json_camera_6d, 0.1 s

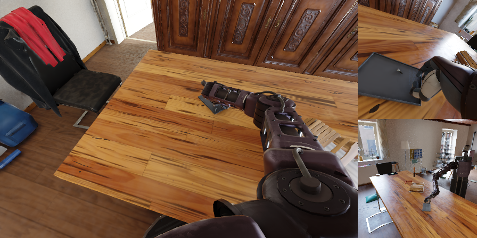R 210 -70 814, -6 43 90, 96 -22 16, 6, tips 14 26 90, 15 53 91, 5 36 62, -8 34 55, -18 33 50. Base. Head -24 53. Camera 631, 0 -60 -80
{"arm": {"position": [0.210, -0.070, 0.814], "rotation": [-0.266, -0.878, 0.398, 0.962, -0.218, 0.163], "gripper": 0.006, "thumb": [0.014, 0.026, 0.090], "index": [0.015, 0.053, 0.091], "middle": [0.005, 0.036, 0.062], "ring": [-0.008, 0.034, 0.055], "little": [-0.018, 0.033, 0.050]}, "base": [0.000, 0.000, 0.000], "head": [-0.419, 0.926]}

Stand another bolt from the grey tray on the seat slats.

{"arm": {"position": [0.209, -0.074, 0.818], "rotation": [-0.301, -0.868, 0.395, 0.952, -0.250, 0.177], "gripper": 0.006, "thumb": [0.014, 0.026, 0.090], "index": [0.015, 0.052, 0.091], "middle": [0.005, 0.037, 0.062], "ring": [-0.008, 0.034, 0.054], "little": [-0.018, 0.033, 0.050]}, "base": [0.000, 0.000, 0.000], "head": [-0.419, 0.926]}
